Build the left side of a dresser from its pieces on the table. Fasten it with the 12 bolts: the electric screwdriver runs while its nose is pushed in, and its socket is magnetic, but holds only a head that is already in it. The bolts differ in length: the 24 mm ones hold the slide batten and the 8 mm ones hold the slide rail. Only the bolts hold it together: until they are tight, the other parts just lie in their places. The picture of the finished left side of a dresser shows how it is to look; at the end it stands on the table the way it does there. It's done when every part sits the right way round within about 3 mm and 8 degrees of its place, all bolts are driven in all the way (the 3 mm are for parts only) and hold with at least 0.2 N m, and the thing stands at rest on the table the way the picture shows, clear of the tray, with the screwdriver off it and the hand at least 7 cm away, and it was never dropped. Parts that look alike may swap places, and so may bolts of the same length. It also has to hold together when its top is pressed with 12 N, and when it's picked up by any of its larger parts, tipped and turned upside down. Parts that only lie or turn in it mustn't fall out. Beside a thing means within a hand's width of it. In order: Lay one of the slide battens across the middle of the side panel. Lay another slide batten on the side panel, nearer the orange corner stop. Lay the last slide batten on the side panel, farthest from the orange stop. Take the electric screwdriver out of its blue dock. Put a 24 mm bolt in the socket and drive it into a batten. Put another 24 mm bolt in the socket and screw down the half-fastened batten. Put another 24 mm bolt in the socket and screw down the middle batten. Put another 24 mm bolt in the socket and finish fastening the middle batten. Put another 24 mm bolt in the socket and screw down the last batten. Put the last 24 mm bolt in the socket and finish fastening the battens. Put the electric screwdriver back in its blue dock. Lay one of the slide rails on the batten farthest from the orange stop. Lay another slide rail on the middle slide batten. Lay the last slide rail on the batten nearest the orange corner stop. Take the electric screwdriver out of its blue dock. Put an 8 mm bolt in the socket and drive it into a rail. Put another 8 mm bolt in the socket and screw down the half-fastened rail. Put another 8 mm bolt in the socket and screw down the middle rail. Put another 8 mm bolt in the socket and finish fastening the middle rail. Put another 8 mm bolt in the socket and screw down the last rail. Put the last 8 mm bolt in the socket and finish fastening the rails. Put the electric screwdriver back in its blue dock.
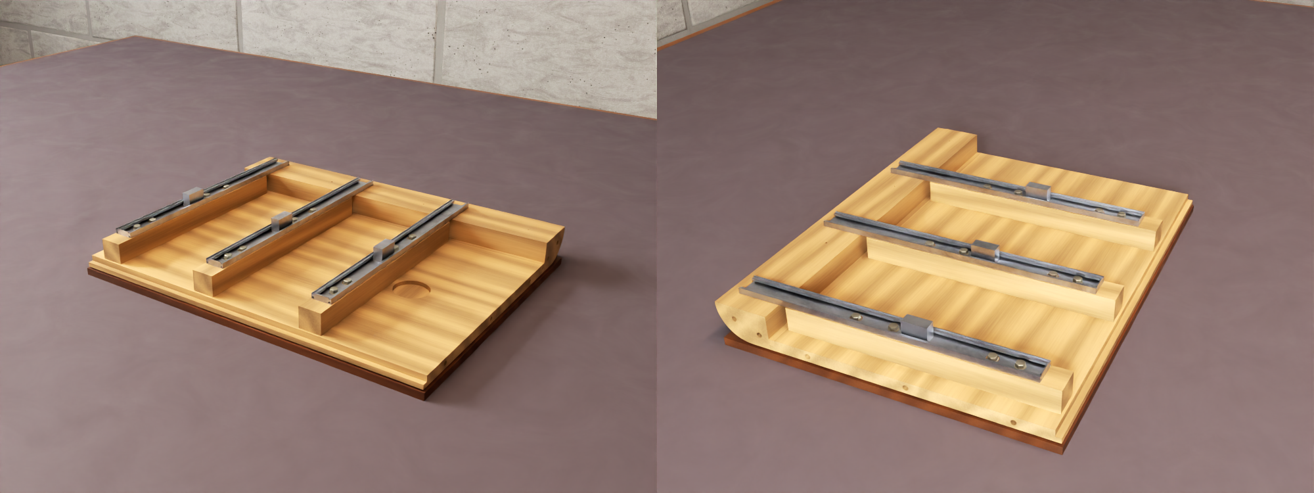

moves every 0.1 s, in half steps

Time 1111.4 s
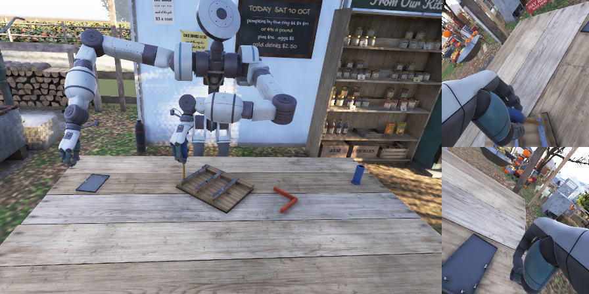C525 R335661525499600493492493401000t524552632i528565635m509556579e330531638 L468644525519598504533489594021t521469653i534426654m509428654e583585545

R504474501
R503480503500500500500
R501486503
R500492500
R500496500
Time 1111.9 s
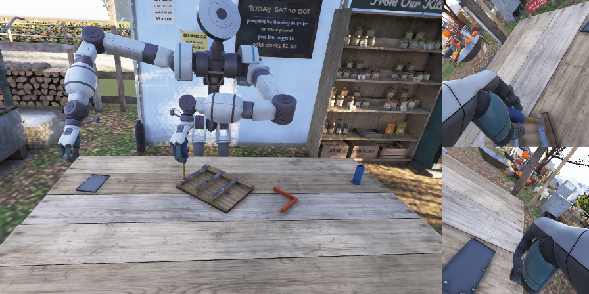C525 R335656526498600492492492401000t524552632i528565635m509556579e331527640 L468644525519598504533489594021t521469653i534426654m509428654e583585545

hold
hold
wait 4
R497500501
R496500500499502502500
R496498500 Lt502474492
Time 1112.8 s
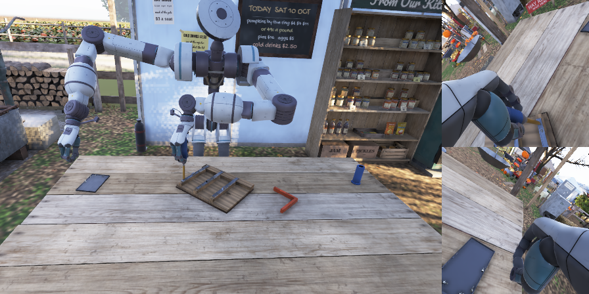C525 R335656526498600492491492401000t524552632i528565635m509556579e331527640 L468644525519598504533489594021t521469653i534426654m509428654e583585545

R496496500
R490496503499502502500e500506511
R488496502 Le501498496
R490498503499502502500e498514516
R487492501499502502500
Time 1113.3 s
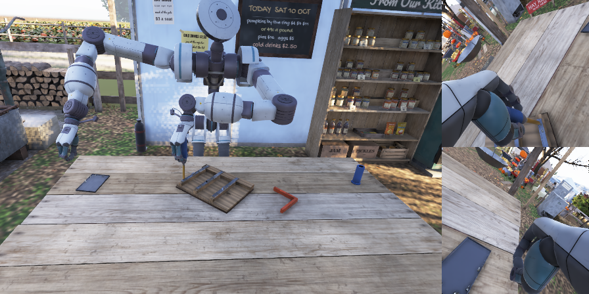C525 R332655526496600491490491401000t524552632i528565635m509556579e331528642 L468643525519598504533490594021t521469653i534426654m509428654e583585545

R490500503500504500500e495518517
R488496502499504502500e496518522
R491498501e496522522
R492502503e495520517
R493498501500502500500e495518517
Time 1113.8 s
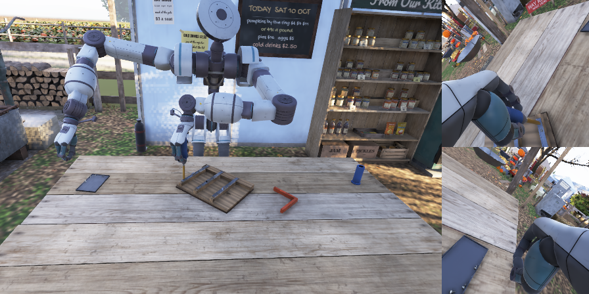C525 R330654526496600491488491401000t524552632i528565635m509556579e330533647 L468643525519598504533490594021t521469653i534426654m509428654e583585545

R495498502502502501500e496518516
R499504504e497522514
R500502500e499522514
R501502498503500499500e497522512
R504504500e498522510
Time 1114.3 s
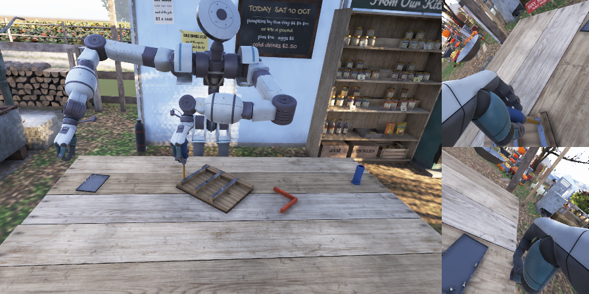C525 R329655526496600493487493401000t524552632i528565635m509556579e329538650 L468644525519598504533489594021t521469653i534426654m509428654e583585545

R506498496501500498500e498518510
R508506501503500497500e497522507
R508500497501498498500
R506500496501498498500e498516506
R509508499503498497500
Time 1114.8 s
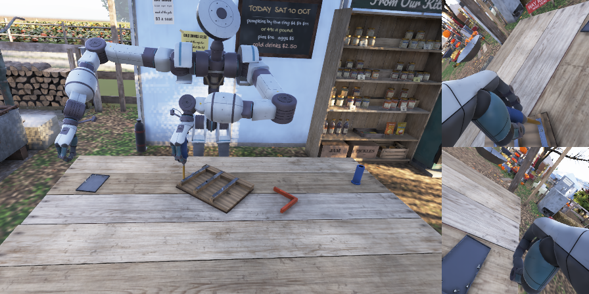C525 R331656526498600494488494401000t524552632i528565635m509556579e328542652 L468644525519598504533489594021t521469653i534426654m509428654e582584545

R509500495e500518504
R508500497503496499500
R510500497e499516504
R506494496
R505500498499498497500
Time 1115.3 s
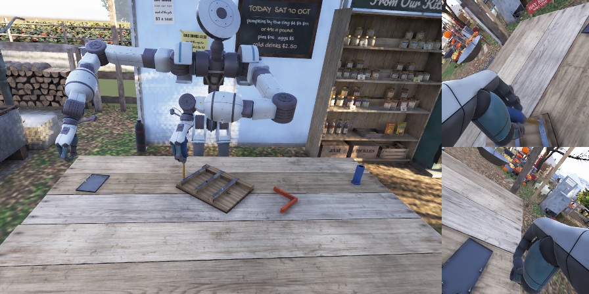C525 R333655525499600495490495401000t524552632i528565635m509556579e328546653 L468643524519598504533490594021t521469653i534426654m509428654e583583545

hold
R501500498500500500500
hold
hold
hold
hold
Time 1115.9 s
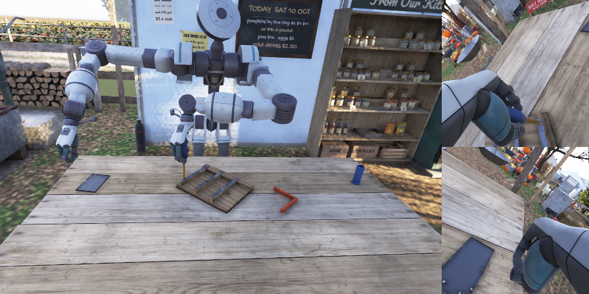C525 R334656525500600496490496401000t524552632i528565635m509556579e328546652 L468644525519598504533489594021t521469653i534426654m509428654e583584545

hold
R500502500
R502516501
R502532501 Li497514495
R499554502e499520480
R497568503
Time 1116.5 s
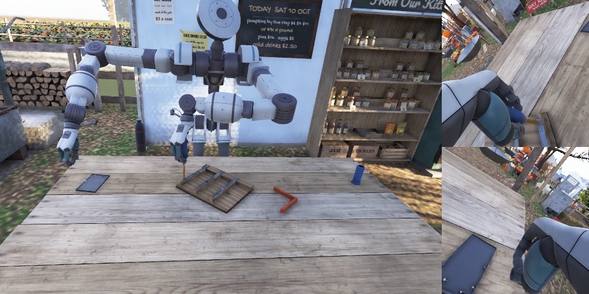C525 R334662525499600496490496401000t524552632i528565635m509556579e328548650 L468643525519598504533490594021t521469653i534426654m509428654e583584545

R499574504
R498560499
R501550503
R503534499
R499516497
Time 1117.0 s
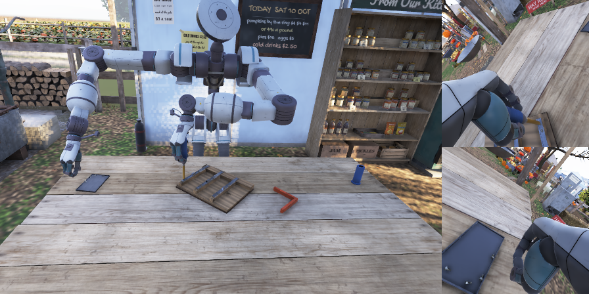C525 R333677525500600496490496401000t524552632i528565635m509556579e328553643 L468644525519598504533489594021t521469653i534426654m509428654e583585545

hold
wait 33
Lm499510496
hold
hold
Lt501474493
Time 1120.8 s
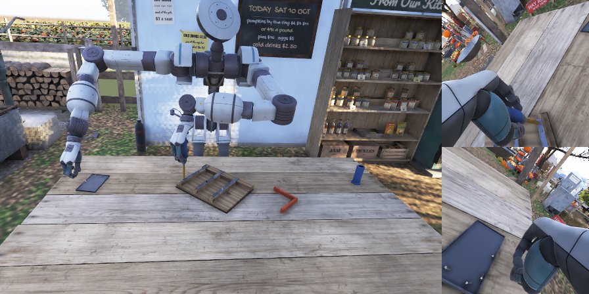C525 R333678525500600496490496401000t524552632i528565635m509556579e328553643 L468644525519598504533489594021t521469653i534426654m508428654e583585545

hold
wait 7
Re500506504
Le502496501
Re499510508
Le501484503
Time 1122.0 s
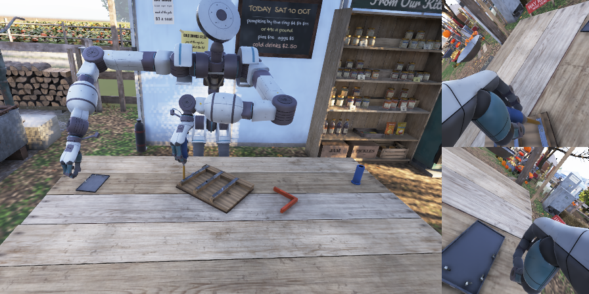C525 R333677525500600495490495401000t524552632i528565635m509556579e328554643 L468642524519598503533490594021t521469653i534426654m508428655e583584544

Re500518511
Le501488503
Re500518511
Le500480504
Re500522511
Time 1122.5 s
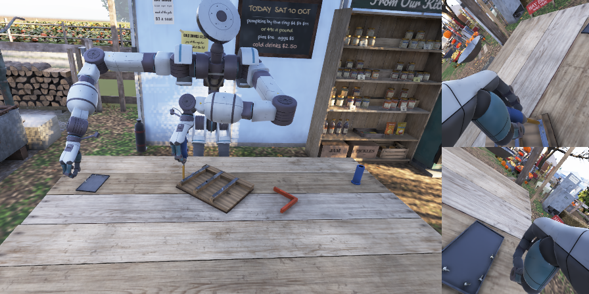C525 R333678526499600496490496401000t524552632i528565635m509556579e328556645 L468645525520598505533489594021t521469653i534426654m508428655e583587544

Le500482504
Re501524513
Le500482504
Re501526513
Re502520518 Le500480504
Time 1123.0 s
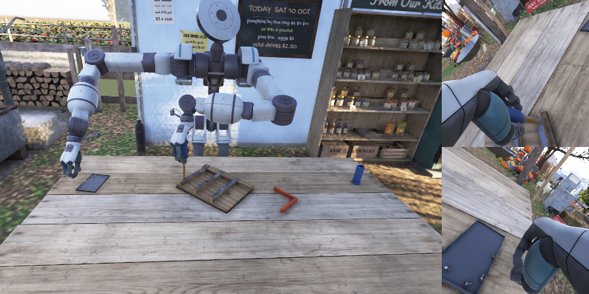C525 R333676524500600495490494401000t524552632i528565635m509556579e328558647 L468642524519598503533491594021t521469653i534426654m508428655e583584544

hold
Re502516512 Li497514494
Re501526507
Re502524516 Le502502501
Re503518514
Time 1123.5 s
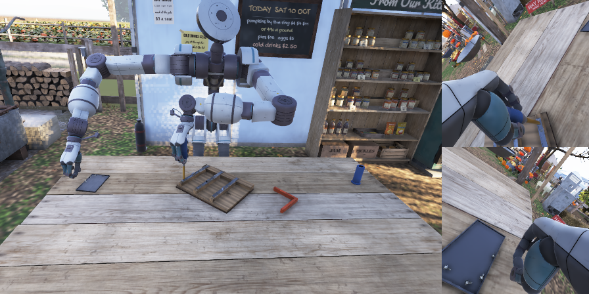C525 R333678525500600496490496401000t524552632i528565635m509556579e328564651 L468644525519598504533489594021t521469653i533426654m508428655e583586544

Re502518512
Re502520512 Le500504500
hold
hold
hold
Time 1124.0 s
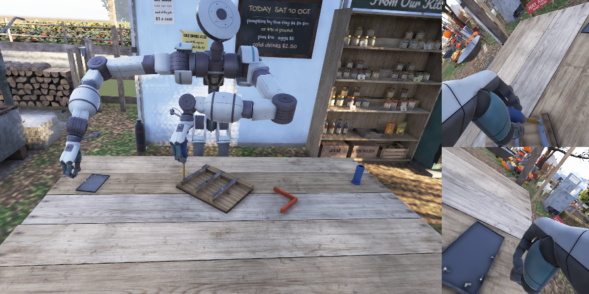C525 R333677525500600496490496401000t524552632i528565635m509556579e329567652 L468643525519598504533489594021t521469653i533426654m508428655e583584545

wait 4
Lt501475492
hold
hold
hold
Lt500475493
hold
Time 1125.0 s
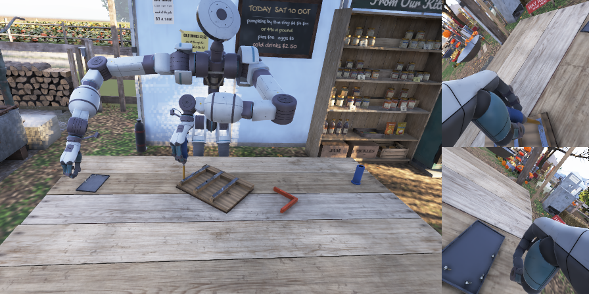C525 R333677525500600496490496401000t524552632i528565635m509556579e329567653 L468644525519598504533489594021t521469653i533426654m508428655e583584545

hold
Li498514495
hold
hold
hold
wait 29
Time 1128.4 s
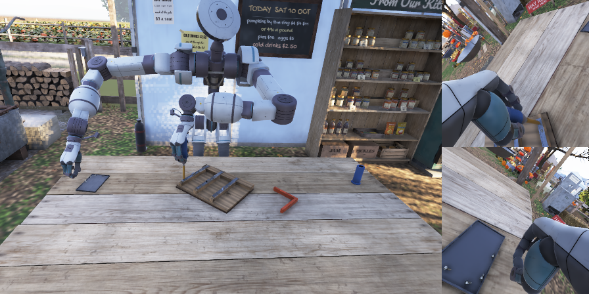C525 R333677525500600496490496401000t524552632i528565635m509556579e329567653 L468644525519598504533489594021t521469653i534426654m508428655e583584545

R504502500t501502499i501498499
R513506501500498500500i500498499
R524510499t500501500m500500501e499492487
R535514499500498500500t500501500i500499499m500500502 Lt501474493
R536516495m500499503e498484471
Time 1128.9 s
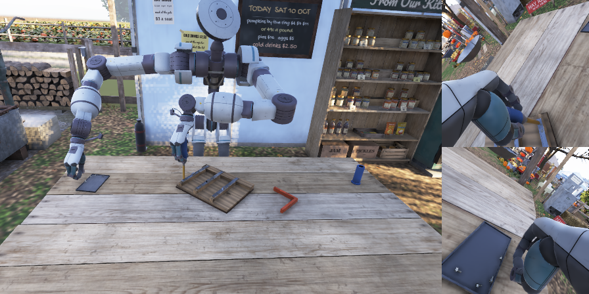C525 R339680525500600496492496400000t524552632i528565635m509556580e329566650 L468644525519598504533489594021t521469653i534426654m508428655e583584545

R526520495500498500500m500499503 Le501504498
R513518494m500499503e498484471 Lm500511495
R504522501i500499500m500500502
R504506495m500500502 Lt501474492
R507510505
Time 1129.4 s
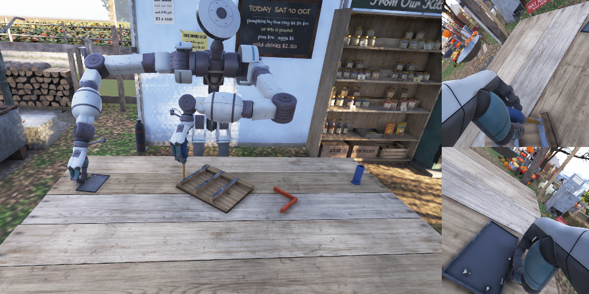C525 R341684524500600496492496400000t524552632i528566635m509555584e328563644 L468644525519598504533489594021t521469653i534426654m509427655e582583545

R513502501
R513498499
R512500498m500500501
R512500498
R513504499
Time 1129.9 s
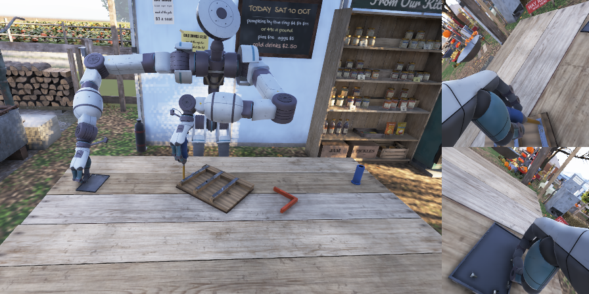C525 R345684524500600496492496400000t524552632i528566635m509554585e328563643 L468644525519598504533489594021t521469653i534426654m509427655e583584545

R515506500
R513506499
R513504499
R507500499t501500500
R496494499t501498501i500501500m500500503e499492497
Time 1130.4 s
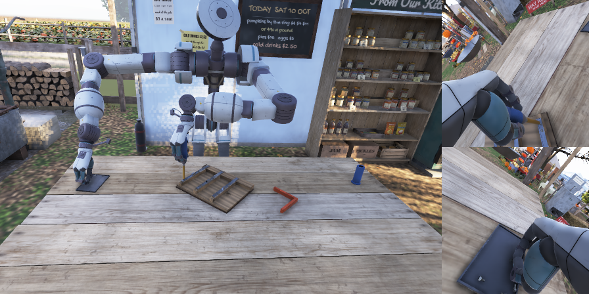C525 R348685524500600496492496400000t524552632i528566635m509554585e328562640 L468644525519598504533489594021t521469653i534426654m509427655e583584545

R483486500t500495501i499504500 Le501506496
R478476502t500494501i499505500e499490514
R474476507m500500503 Le501508498
R477472499i500502500e500478506 Lt502474492
R479498509m500500503 Le501514496
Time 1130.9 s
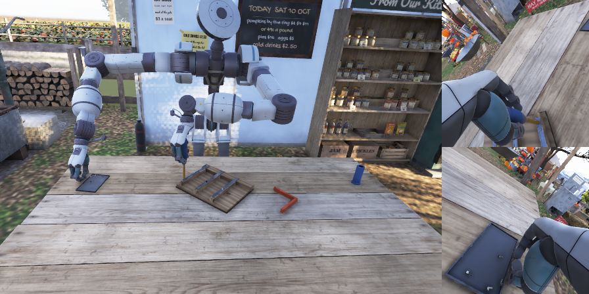C525 R342680525500600496492496400000t524546633i527571635m509554590e328561644 L468644525520598504533489594021t521469653i534426654m509428655e583584545

R490488494m500500503e500482496
Le500518494
Re499484491
Le501518496
Re499486493
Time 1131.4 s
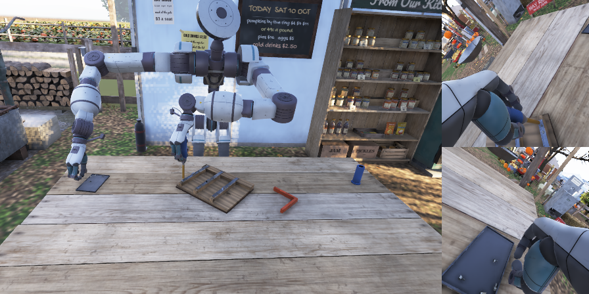C525 R341679524500600495492495400000t524546633i527571635m509554592e328559645 L468643524519598504533490594021t521468653i534426654m509428654e583583545

Le501514496
R501494496498500499500e500490496
Le501508498
Re500494496 Lt501474492
hold
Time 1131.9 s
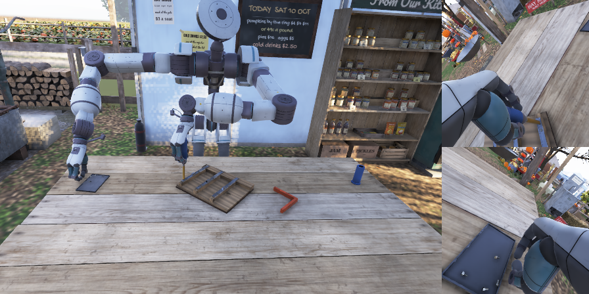C525 R341679524500600495492495400000t524546633i527571635m509554592e328559644 L468644525519598504533489594021t521468653i534426654m509428654e583585545

hold
hold
hold
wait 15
Lt500474492
hold
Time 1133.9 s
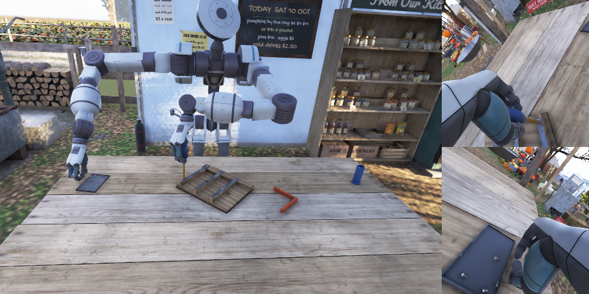C525 R341679524500600495492495400000t524546633i527571635m509554592e328559644 L468644525519598504533489594021t521468653i534426654m509428654e583584545

hold
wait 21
R502502501
R513508501501500498500
R525512501500498496500
R533516503499498493500
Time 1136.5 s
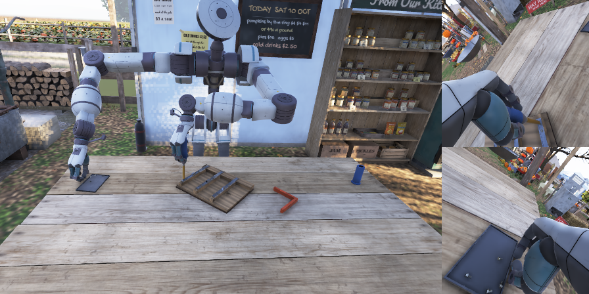C525 R344681524501600495493496400000t524546633i527571635m509554592e328559643 L468644525519598504533489594021t521468653i534426654m509427655e583584545

R533518503500500494500
R525518501500500494500
R516514498
R504512500
R500510500
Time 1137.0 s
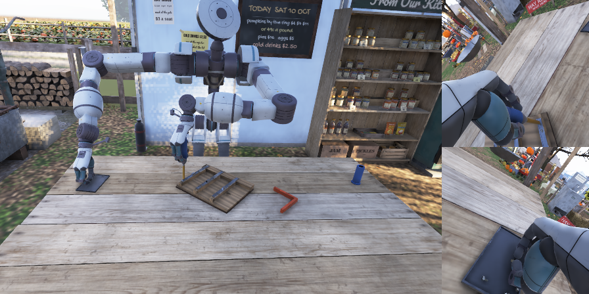C525 R349685524505600495493496400000t524546633i527571635m509554592e328559639 L468644525519598504533489594021t521468653i534426654m509427655e583584545

hold
hold
hold
Lt501474492
hold
hold
hold
Rt500499501
hold
Ri499499501
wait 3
Rt500499500
Ri500501500
R501502503
hold
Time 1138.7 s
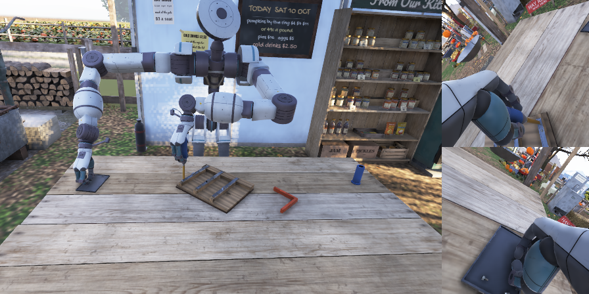C525 R349685525505600495493496400000t524546633i527571635m509554592e328559639 L468644525519598504533489594021t521468653i534426654m509427654e583584545

Ri499501500
hold
hold
Rt500499501
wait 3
Rt500502500i500497500
Rt500504500i500495500
R506500500
R517500500t500504500i500496500e500494494
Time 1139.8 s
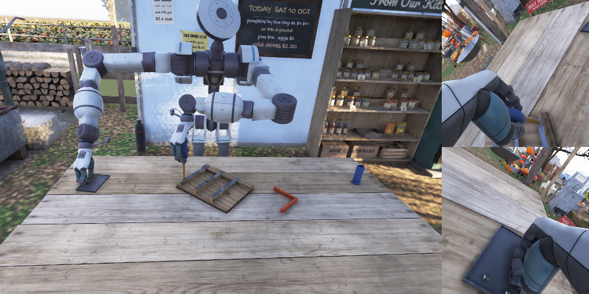C525 R350685525506600495493496400000t524549633i527567635m509554593e328559639 L468644525519598504533489594021t521468653i534426654m509427654e583584545

R525500501500502500500t500499500i500499500
R530500501t500499500m500500499
R532500502t500500499i500499500
R535498503500502500500t500501500m500500498
R535498503
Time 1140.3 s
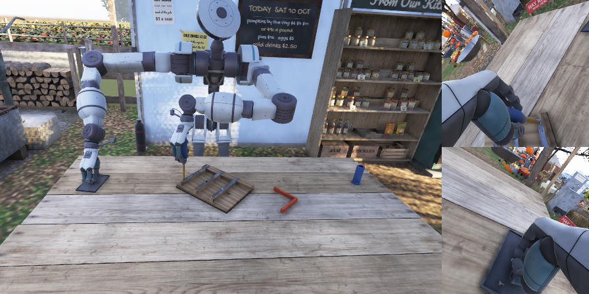C525 R357685525505600495491496400000t524549633i528566636m509554591e329559637 L468644525519598504533489594021t521468653i534426654m509427654e583583545

R535500503
R530500501
R523502501
R517500500
R514500503
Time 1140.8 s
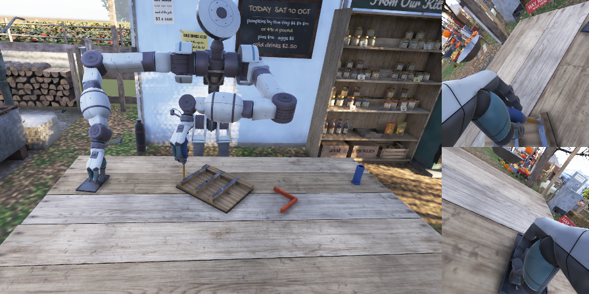C525 R364685526505600495491496401000t524549633i528566636m509554591e329559636 L468644525519598504533489594021t521468653i534426654m509427654e583583545

R509500504
hold
R506502500500500500500
R504502500
R502502501
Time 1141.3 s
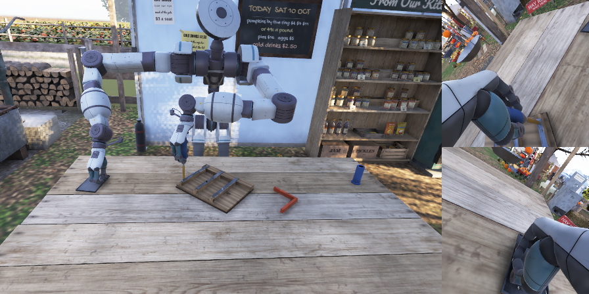C525 R365685526505600495490496401000t523549633i528566636m509554591e329559636 L468644525519598504533489594021t521468653i534426654m509427654e582583545

R500502500
hold
R498502499t501501500
R498500499
hold
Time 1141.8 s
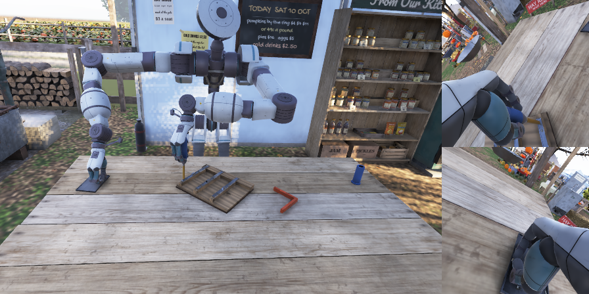C525 R364685526505600495491496401000t524549633i528566636m509554591e329559636 L468644525519598504533489594021t521468653i534426654m509427655e583583545

hold
hold
hold
hold
Rt501501499i500498499
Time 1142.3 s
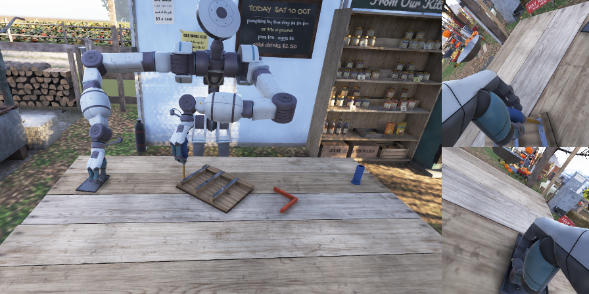C525 R364685526505600495491496401000t524550633i528566636m509554591e329559636 L468644525519598504533489594021t521468653i534426654m509427654e583583545

Rt501503498i501496498m500500498
Rt501504498m500500496
R502500501i501497498
Rm500500496
R502498501m500500496
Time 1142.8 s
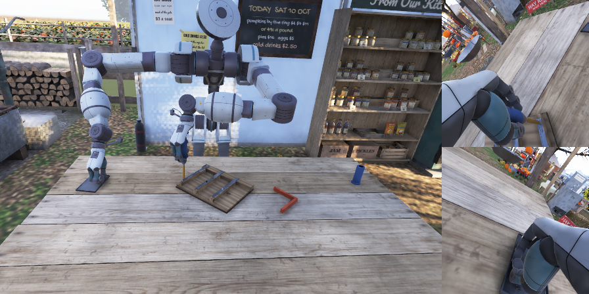C525 R364685526505600495491496401000t524550633i528565635m509554586e329559636 L468644525519598504533489594021t521468653i534426654m509428654e583583545

hold
R502496501m500501498
R502494501
R500494500
R500494500
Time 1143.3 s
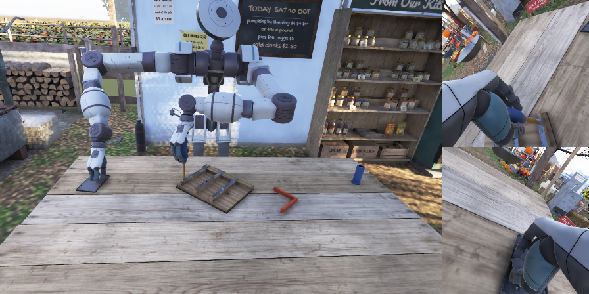C525 R365684526505600495491496401000t524550633i528565635m509555583e329559637 L468644525519598504533489594021t521468653i534426654m509427654e583583545

hold
hold
hold
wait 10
Ri500497499
hold
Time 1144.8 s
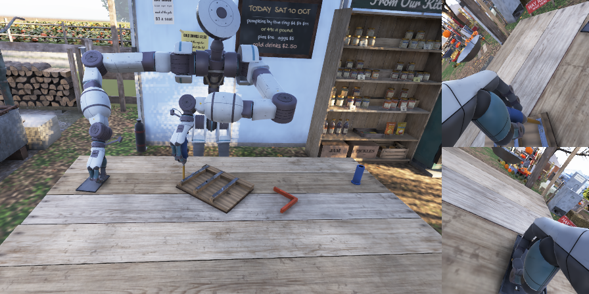C525 R364684526505600495491496401000t524550633i528565635m509555583e329559637 L468644525519598504533489594021t521468653i534426654m509427654e583583545

hold
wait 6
Rt502504498
hold
hold
hold
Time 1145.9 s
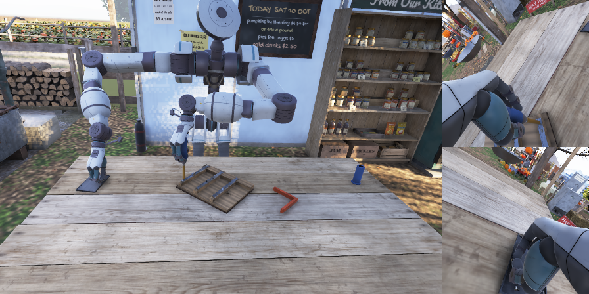C525 R364684526505600495491496401000t525550633i528565636m509555583e329559637 L468644525519598504533489594021t521468653i534426654m509427654e583583545

hold
hold
hold
Rt501504498
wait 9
R499488502
R502470501
R509450495e497490523
R521436485501498498500
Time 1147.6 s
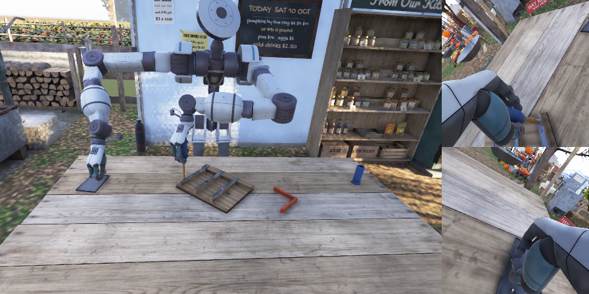C525 R364680526505600495490496401000t525550633i528565636m509555583e328558641 L468644525519598504533489594021t521468653i534426654m509427654e583583545

R544444466502496494500
R566470449503494493500
R583486436504492491500
R588490436504492491500e510508422
R589490443504492489500
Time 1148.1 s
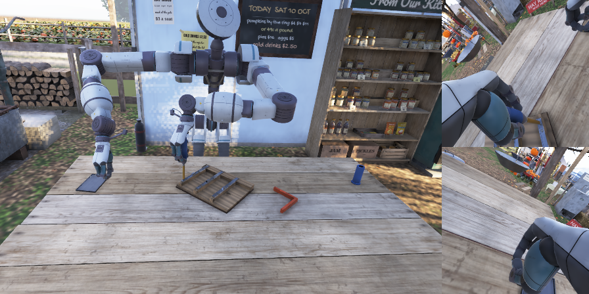C525 R380670515511599498495498400000t525550633i528565636m509555583e330557628 L468644525519598504533489594021t521468653i534426654m509428654e583583545

R592490448503492486500
R596486454502492484500
R600492465504492484500
R604494470505494483500
R607494474506494481500t500504498
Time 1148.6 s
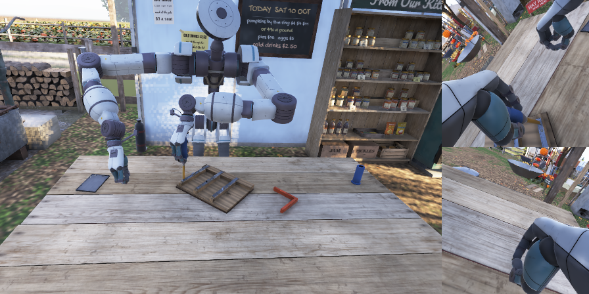C525 R408668503525597503502503400000t525550633i528565636m509555583e335559609 L468644525519598504533489594021t521468653i534426654m509428654e582584545

R607498480506494479500
R606498482504494478500
R605494486506496474500
R601488489507496473500e526504446
R599482494508498469500
